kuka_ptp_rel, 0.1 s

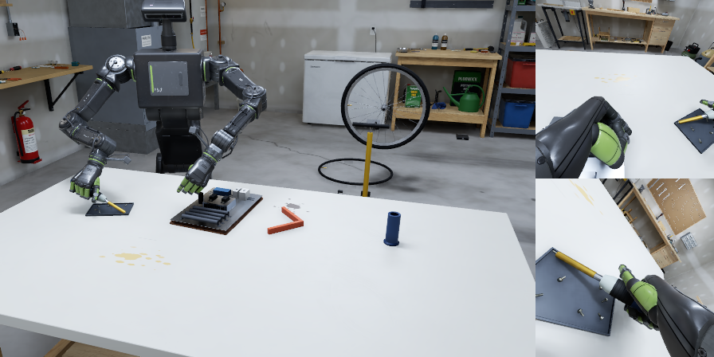R joints 41 33 -56 88 7 -75 57, 575 -248 785, 6 -23 -97, 97 -21 12, 0, tips 65 97 77, 21 31 74, 5 29 62, -11 28 58, -27 38 70. L joints 75 30 -95 58 119 -31 13, 638 96 858, -17 -61 -77, -98 15 10, 0, tips 21 -44 80, 17 -47 124, 6 -44 74, -10 -40 66, -22 -38 60. Torso joints 423. Base. Camera 2140 318 1476, -93 5 -36, 5 100 0

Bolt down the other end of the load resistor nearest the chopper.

R: PTP_REL {A1 0.52, A2 -0.52, A3 0.54, A4 -0.81, A5 1.70, A6 -1.31, A7 -0.68}
R: GRIP(0.5)
